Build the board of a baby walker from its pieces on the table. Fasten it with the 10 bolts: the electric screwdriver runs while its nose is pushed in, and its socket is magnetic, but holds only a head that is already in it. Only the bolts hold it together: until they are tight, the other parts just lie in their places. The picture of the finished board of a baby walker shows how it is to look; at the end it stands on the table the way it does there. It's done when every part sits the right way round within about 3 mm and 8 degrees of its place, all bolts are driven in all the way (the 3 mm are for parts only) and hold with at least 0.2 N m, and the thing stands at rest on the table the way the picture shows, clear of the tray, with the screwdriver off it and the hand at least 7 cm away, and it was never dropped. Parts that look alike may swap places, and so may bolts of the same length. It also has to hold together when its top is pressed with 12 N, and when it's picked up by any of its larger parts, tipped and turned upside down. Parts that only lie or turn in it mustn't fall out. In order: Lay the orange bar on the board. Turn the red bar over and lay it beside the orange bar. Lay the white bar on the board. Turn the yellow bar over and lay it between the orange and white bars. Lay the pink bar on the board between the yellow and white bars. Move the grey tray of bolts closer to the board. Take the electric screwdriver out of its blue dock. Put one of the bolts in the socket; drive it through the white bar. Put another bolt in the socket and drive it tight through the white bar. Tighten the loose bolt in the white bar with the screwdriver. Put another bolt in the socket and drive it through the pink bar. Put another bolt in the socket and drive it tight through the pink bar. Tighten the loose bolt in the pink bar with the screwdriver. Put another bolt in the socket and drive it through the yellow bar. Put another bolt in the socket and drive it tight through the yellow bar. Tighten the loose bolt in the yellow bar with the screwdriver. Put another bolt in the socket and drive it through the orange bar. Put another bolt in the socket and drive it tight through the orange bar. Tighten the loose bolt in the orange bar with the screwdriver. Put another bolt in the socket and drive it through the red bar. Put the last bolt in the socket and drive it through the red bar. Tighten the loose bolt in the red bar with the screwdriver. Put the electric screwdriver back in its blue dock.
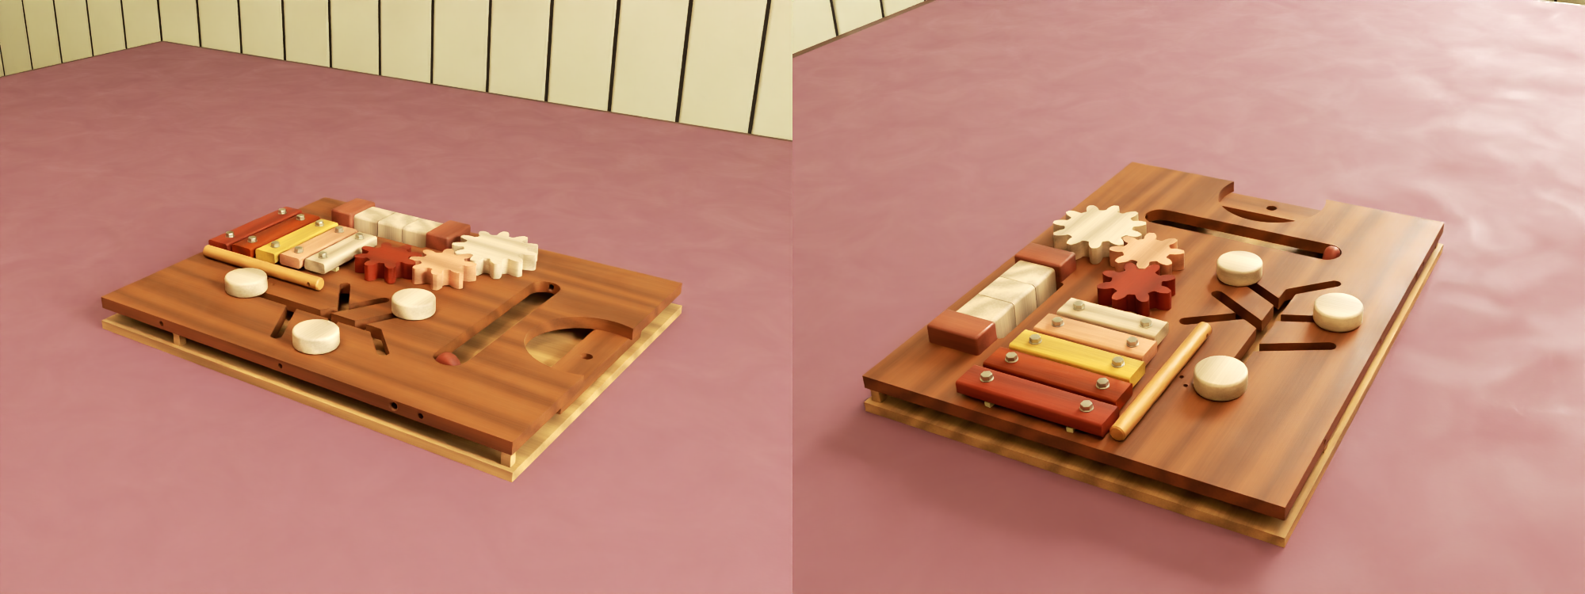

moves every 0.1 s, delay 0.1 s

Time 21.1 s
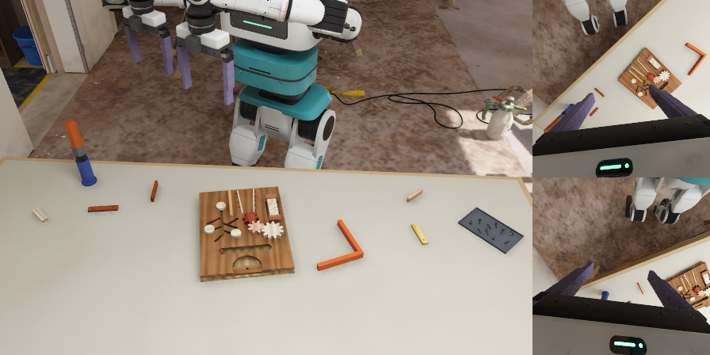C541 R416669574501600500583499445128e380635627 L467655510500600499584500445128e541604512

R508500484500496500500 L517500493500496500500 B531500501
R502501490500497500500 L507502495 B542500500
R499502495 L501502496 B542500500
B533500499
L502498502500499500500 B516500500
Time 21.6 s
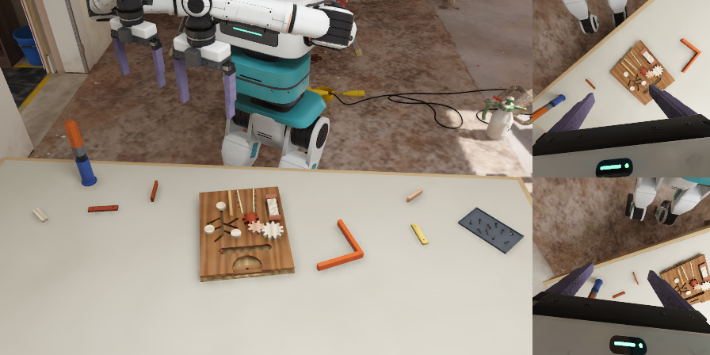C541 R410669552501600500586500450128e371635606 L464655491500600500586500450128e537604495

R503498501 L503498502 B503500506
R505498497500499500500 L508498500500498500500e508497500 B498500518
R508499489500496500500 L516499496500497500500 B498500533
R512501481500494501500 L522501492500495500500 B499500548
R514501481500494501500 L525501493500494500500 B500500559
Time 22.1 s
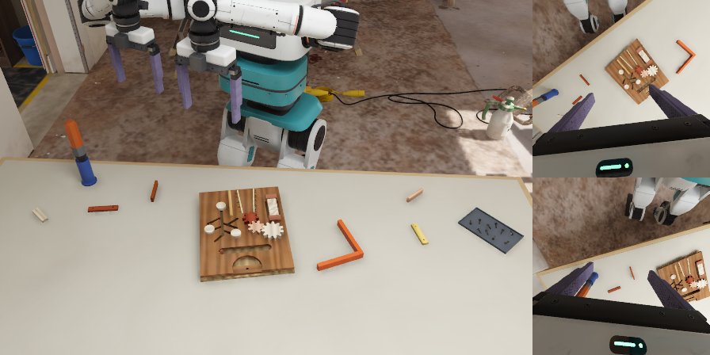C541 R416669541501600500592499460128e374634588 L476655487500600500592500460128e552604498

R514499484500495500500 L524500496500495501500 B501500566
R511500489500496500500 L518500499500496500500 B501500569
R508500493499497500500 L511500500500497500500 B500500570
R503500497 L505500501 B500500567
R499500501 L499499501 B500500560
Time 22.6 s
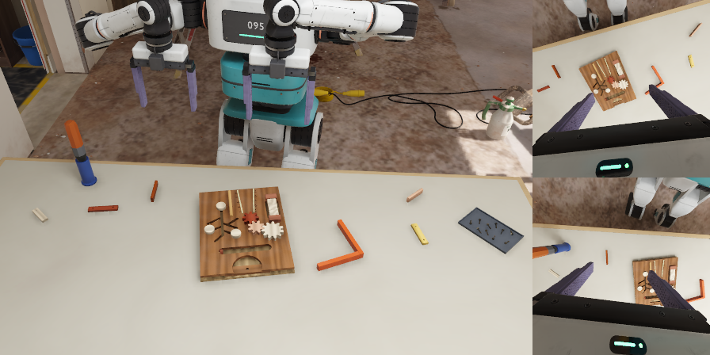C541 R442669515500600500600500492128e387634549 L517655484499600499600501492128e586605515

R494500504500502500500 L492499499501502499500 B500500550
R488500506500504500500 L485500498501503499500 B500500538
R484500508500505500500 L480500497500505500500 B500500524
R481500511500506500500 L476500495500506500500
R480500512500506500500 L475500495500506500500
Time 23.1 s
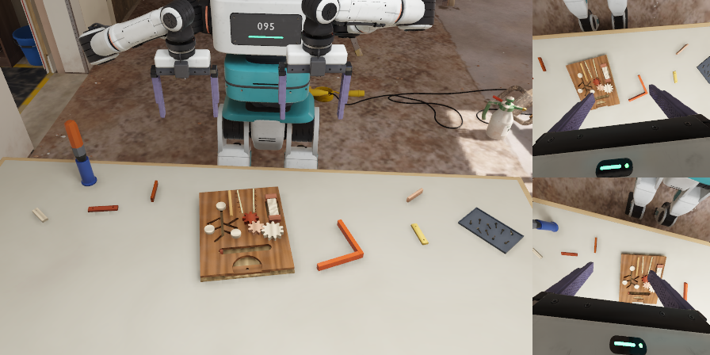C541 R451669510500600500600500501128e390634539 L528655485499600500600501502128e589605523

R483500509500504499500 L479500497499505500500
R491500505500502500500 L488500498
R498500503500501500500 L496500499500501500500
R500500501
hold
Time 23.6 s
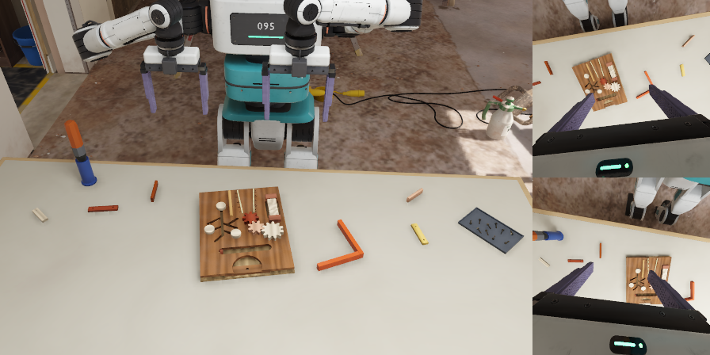C541 R445669513501600500600499495128e385635544 L520655484500600500600500495128e583604521

hold
R500500500
hold
R500500500
hold
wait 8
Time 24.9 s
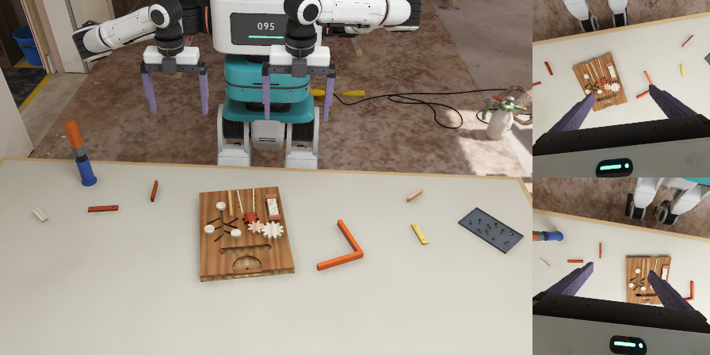C541 R445669513501600500600499495128e385635544 L520655484499600500600500495128e584604521

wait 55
B502500500
B512500499
B525500499
R499501498 L499502497 B533500499
B530500499
B517500499
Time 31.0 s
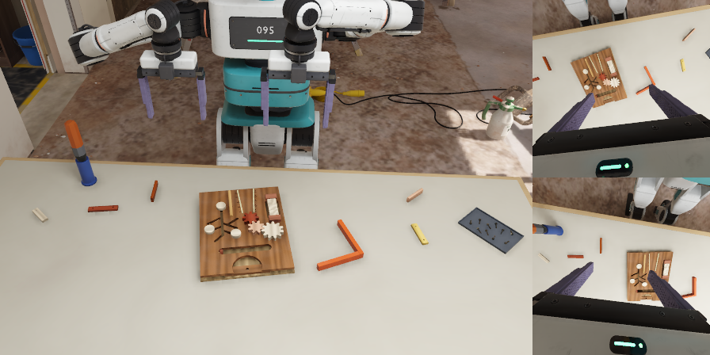C541 R444669502501600500600499495128e384635532 L519655473499600500600501495128e582604509

hold
R501499502
L501499501
hold
hold
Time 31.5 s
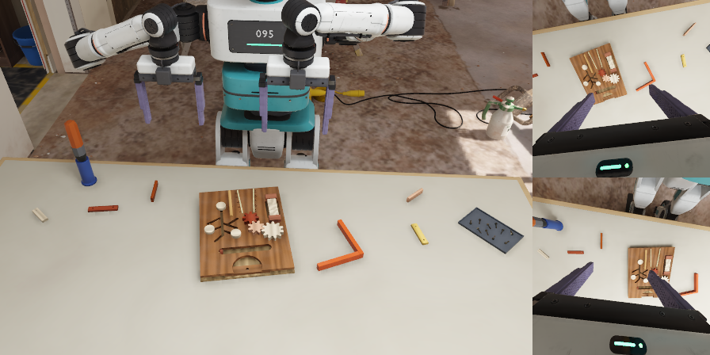C541 R443669500501600500600499495128e384635531 L519655471499600500600500495128e582604508

hold
hold
R500500500
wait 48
R499502500500500500460
R497506502500500500460
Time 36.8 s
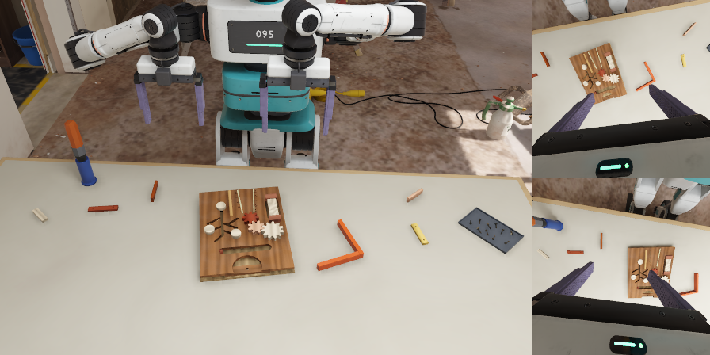C541 R443669500501600500600499495128e384635532 L519655471499600500600500495128e582604508

R494513504500500500460e491499511
R488522505500499500500e484496520
R484530505500499500460e481496526
R482539506500499500460e481500528
R481543507500499500460
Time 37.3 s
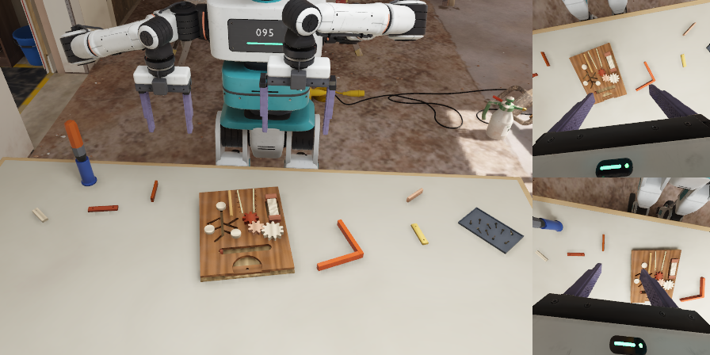C541 R438681503500600500600500496082e376635542 L519655471499600500600501495128e583604507

R480543508500498500461
R480542509
R481540509500499500500
R482540509500499500500
R481543509500499500500
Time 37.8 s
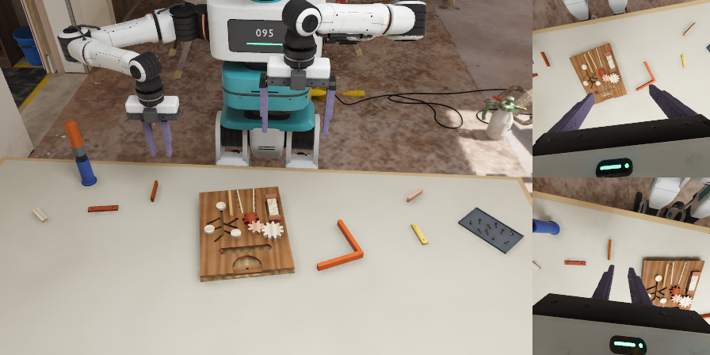C541 R427704507500600500600500498032e370641556 L519655471499600500600501495128e583604507

R482544509
R483543508500499500500
R486540507
R490534504499499500500
R494526501
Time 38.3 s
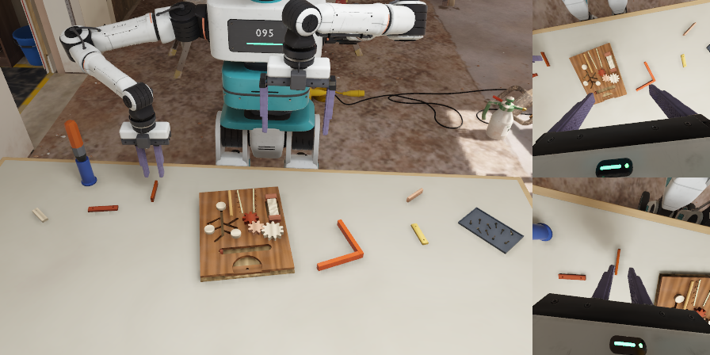C541 R419727512501600501600499500032e368645564 L519655471499600500600501495128e583604507

R496515500
R498507499
hold
hold
hold
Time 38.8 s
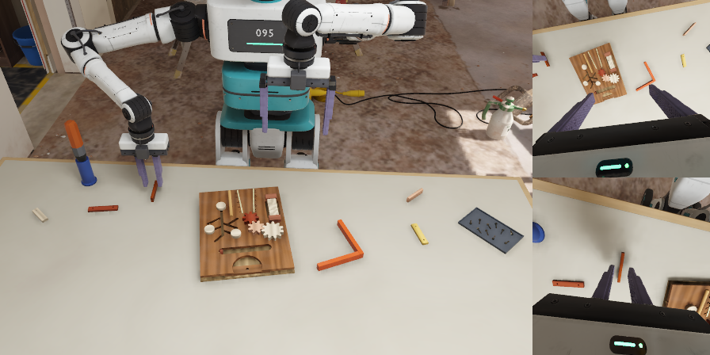C541 R417733512501600500600499501032e368646564 L519655471499600500600500495128e583604507

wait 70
L500500500500500500476
R500502500 L499503503503497500500
R499504499 L499508507507493500500
R499507499 L497515512513487501500
R499509500500499500485 L495521518519481503500
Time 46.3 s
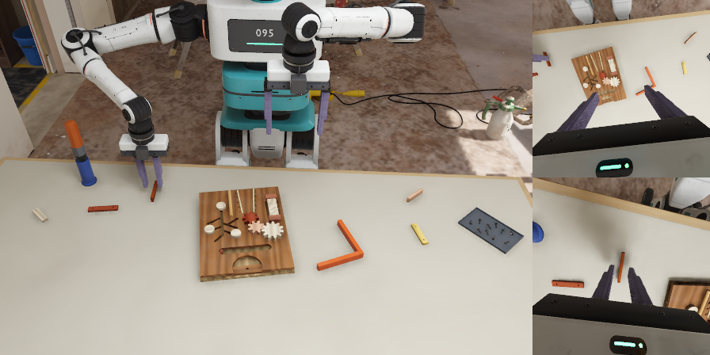C541 R417735511501600500600499501032e368647564 L518658474498599510600501506104e581606506

R500510500 L494526522524477505500
R501510500 L492528525526474507500
R501509500 L490529525527472510500
R501507500 L489528525526472513500
R501504500 L487527523524472516500
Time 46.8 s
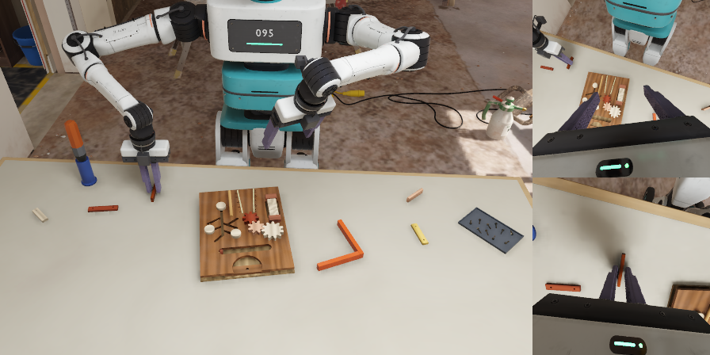C541 R417740511501600500600499501017e369649563 L513673487469582548585501553104e591624504

R500503500 L486526521522472519500
L486525519520472522500e549543527
R500501500500500500489e500500499 L486524517518472524500
L487523515516471525500
L488523514512472527500
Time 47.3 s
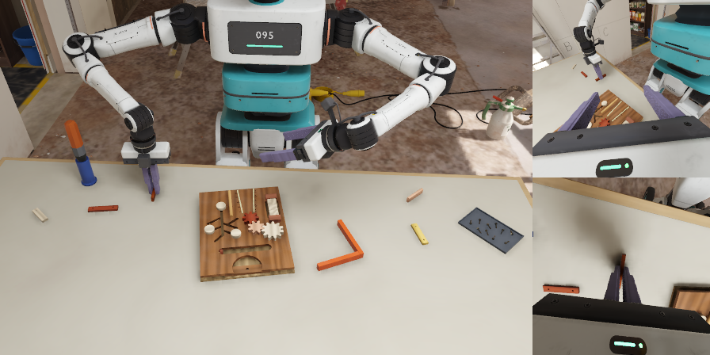C541 R417740511501600500600499501007e369649563 L506686496418540541545500590104e616647519

R500501501 L490524512509474526500
L493520510506476523500
L496516507504481517500
L498510504502488511500
R500497500 L499505501501494506500
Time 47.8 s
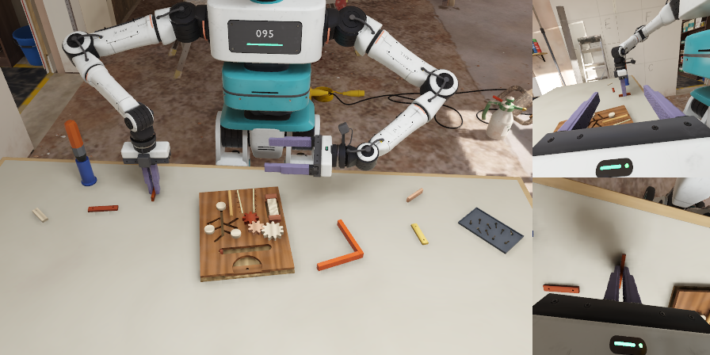C541 R417741511501600500600499501008e369649563 L503696501400503507507499600104e625667539

R500494500
R505487499
R512480499500501500500
R522475498
R530472497
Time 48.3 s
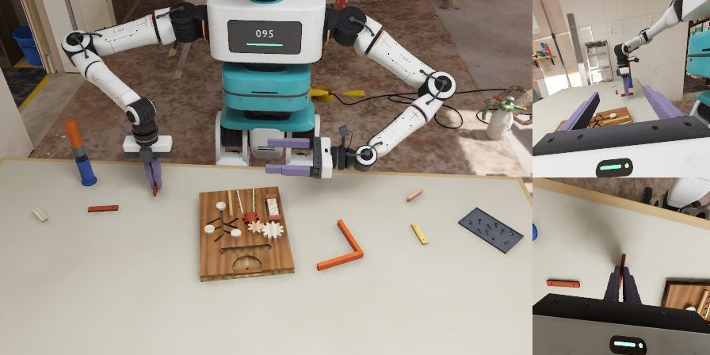C541 R422732511501600500600499500008e369648561 L502696501400501506506499600104e625668540

R539473496501501501500
R545477496
R549480496500501500500e522504458
R550482496500502499500
R549485495
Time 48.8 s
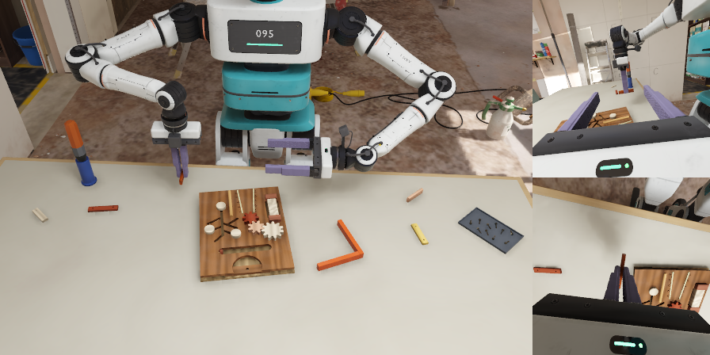C541 R447720508500600500600500498008e379650540 L502696501400501506506499600104e625668540

R548486494500501500500
R548486494500501500500
R549486494
R550485494500501499500
R550483494
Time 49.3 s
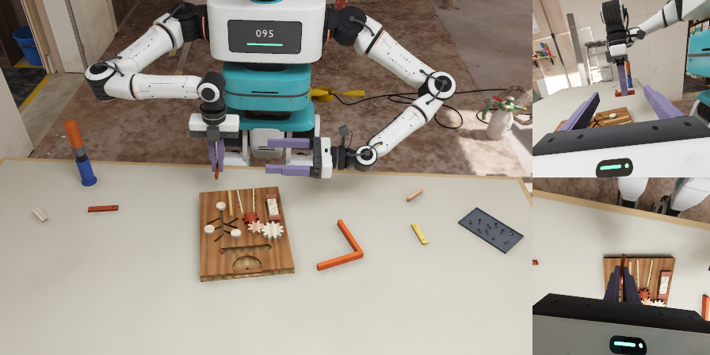C541 R473712505500600500600500496008e401651519 L502696501400501506506499600104e625668540

R547484496500501499500
R544487497
R536491497500501500500
R528495497
R518498498
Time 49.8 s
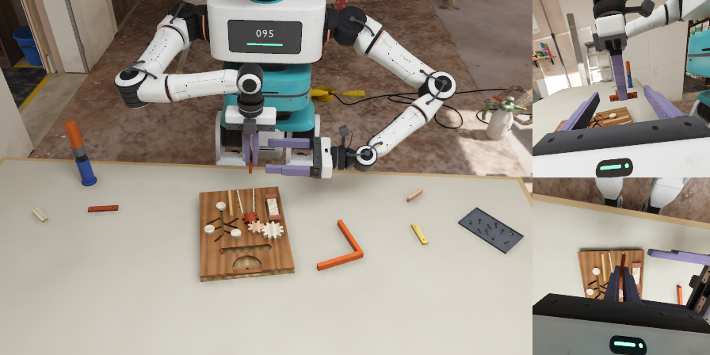C541 R495705503499600501600501494008e422649509 L503696501400501506506499600104e625668540

R511500500499500499500
R506501500
hold
R500500500
hold
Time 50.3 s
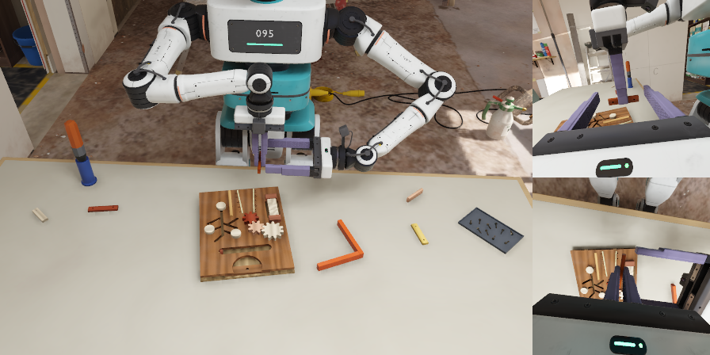C541 R498706503500600500600500494008e424649508 L503696501400501506506499600104e625668540

hold
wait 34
R500500500500501500500
R500500500500506500500
R500500500500512500500
R500499500500522500500
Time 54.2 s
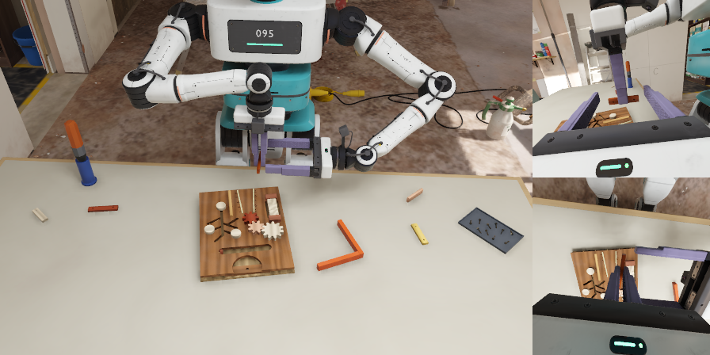C541 R498705503500600500599500485008e424649508 L503696501400501506506499600104e625668540

R500499499500532500500
R500500499500539500500
R500501500500543500500
R500500500500545500500e498491499
R500500500500545500500e497486498
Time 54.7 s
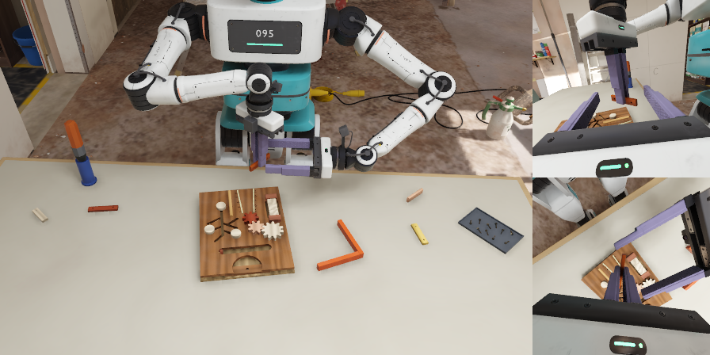C541 R499705502500600500564500423008e424648508 L502696501400501506506499600104e625668540

R500500500500545500500
R500500500500545500500 L500500500
R500499500500545500500
R500500500500545499500
R500500500500545500500
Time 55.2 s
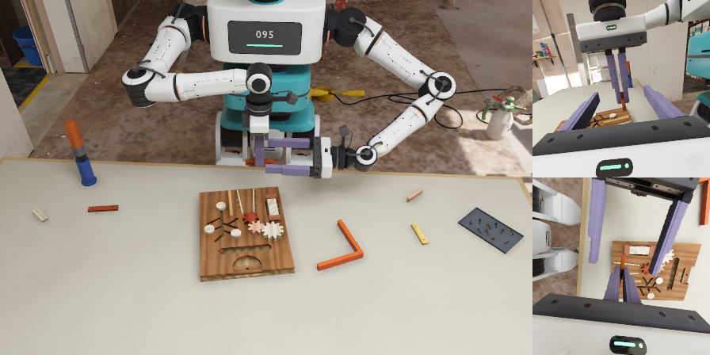C541 R499705501500600500484500401008e424648508 L503696501400501506506499600104e625668540

R500500500500545500500
R500500500500545500500
R499501500500545500500
R500501500500545500500
R500500500500544500500e500492499
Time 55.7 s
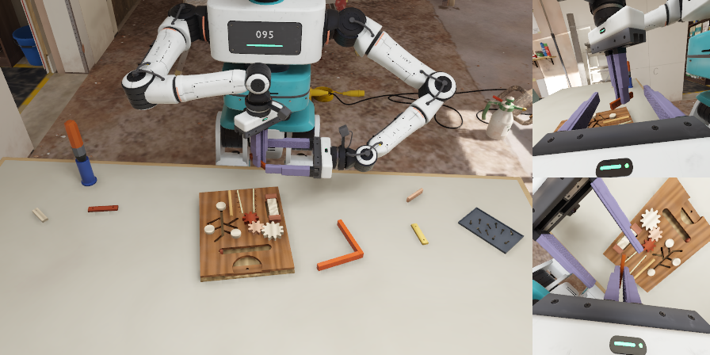C541 R498706501500600500415500448008e424650508 L502696501400501506506499600104e625668540

R500500500500541500500
R500500500500536501500
R500500501500527500500
R500500500500517500500
R500500500500508500500
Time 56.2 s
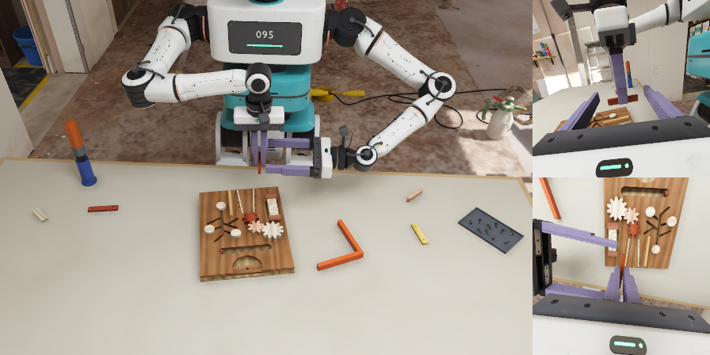C541 R498706501499600500400499504008e424648508 L502696501400501506506499600104e625668540

R500500500
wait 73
L499501500500500500485
L498503500
L497506500
L496510501
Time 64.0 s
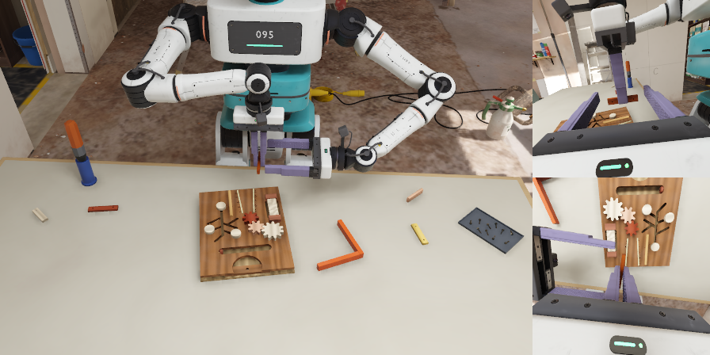C541 R498706501499600500400499505008e424648508 L502697501400501506506499600090e624669540

L495513501
L494513500
L493511500
L493508501
L494504501
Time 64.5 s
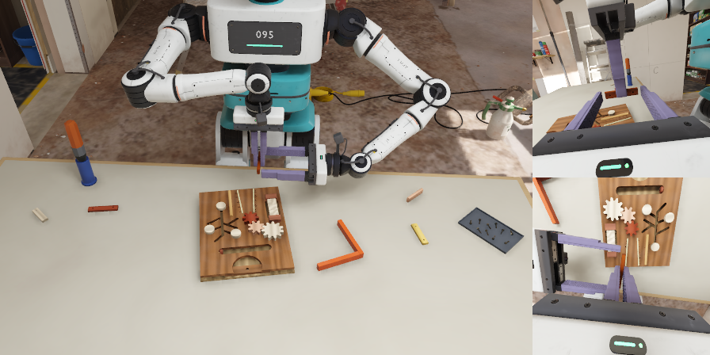C541 R498706501499600500400499505008e424648508 L499704501400500506506499600089e621674539

L496501500
L498500500
hold
hold
L500500500499500500486
hold
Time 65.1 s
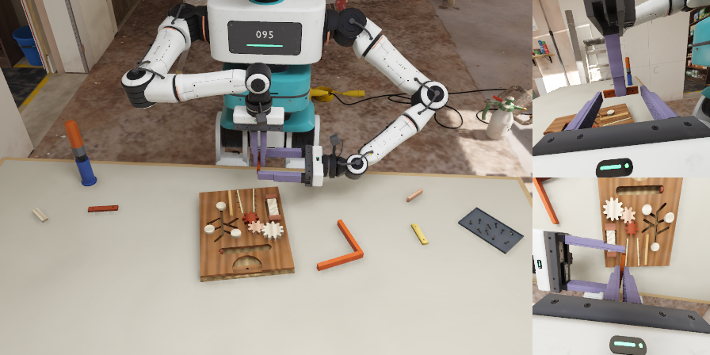C541 R498706501499600500400499505008e424648508 L497704501400501506506499600089e620674538

hold
hold
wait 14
R500500500500500500526
hold
hold
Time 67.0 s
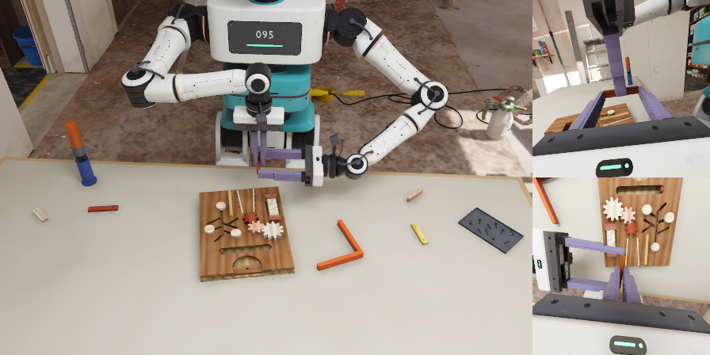C541 R498706501499600500400499505008e424648508 L497704501400501506506500600079e620674538

hold
hold
hold
hold
R500497501
R500494501
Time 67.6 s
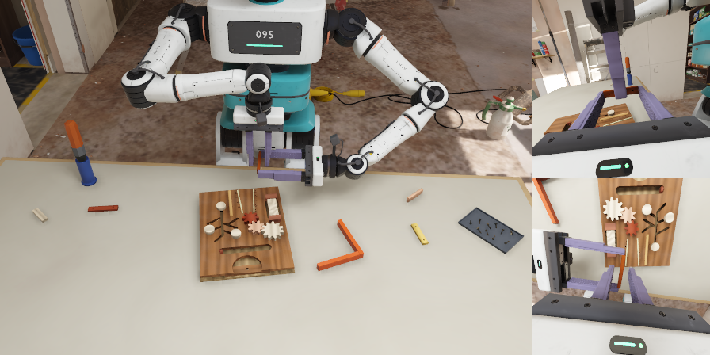C541 R498705501499600500400499505034e424648508 L497704501400501506506500600079e620674538

R498490500
R493487499
R483490498 L500500500500501499500
R473496497500499500540 L500501500500503497500
R464503497500499500540 L499504502499508492500
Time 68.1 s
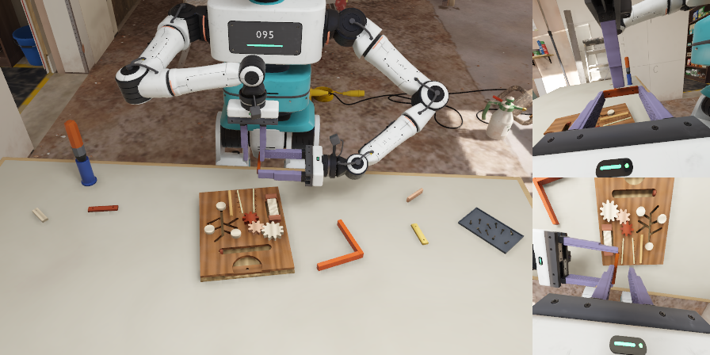C541 R491700500499600500400499505034e417646510 L497704501400503508508500600079e620673537

R457508497500499500540 L497508504498513486500
R454511496500498500540 L494512504495518480500
R453512495500498500538 L492515505492522475500e475462452
R453514494 L492515504490524473500
R453514493500499501500 L493514503487525473500
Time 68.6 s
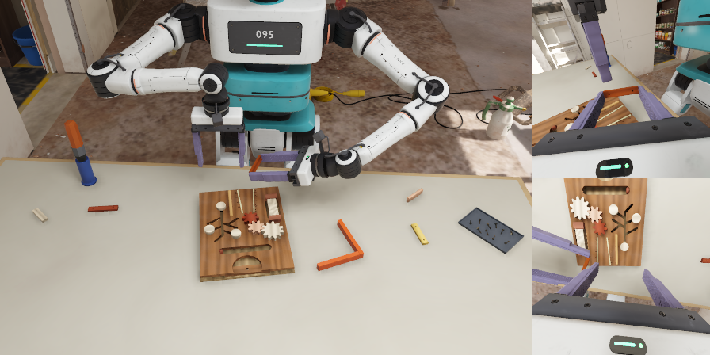C541 R466706498500600500400500502103e395648522 L494711504417540538542501591079e610657517

R452513495501498501500 L494514502484525474500
R451512497 L495514500482525476500
R451512498500499500500 L495514499481524478500
R452512497499498500500 L495514498479524480500
R454511496 L496515497476525483500e447467487
